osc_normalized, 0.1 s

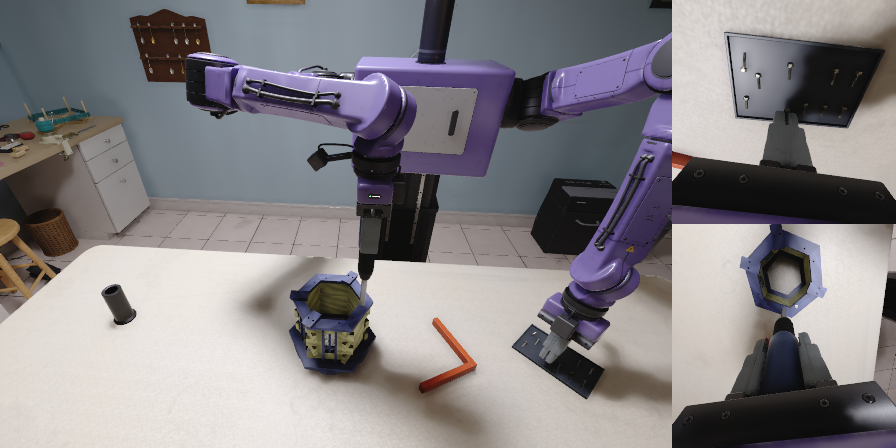R 449 -101 300, -1 0 -100, -100 -7 1, 35. L 428 287 35, 10 -10 -99, 74 67 0, 2. Base. Camera 889 -95 620, -82 -12 -56, -15 99 1

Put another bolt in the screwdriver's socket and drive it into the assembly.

[0.000, 0.000, 0.000, 0.000, 0.000, 0.000, 0.48, -0.003, 0.001, 0.000, 0.000, 0.000, 0.000, 0.93, 0.000, 0.000, 0.000]
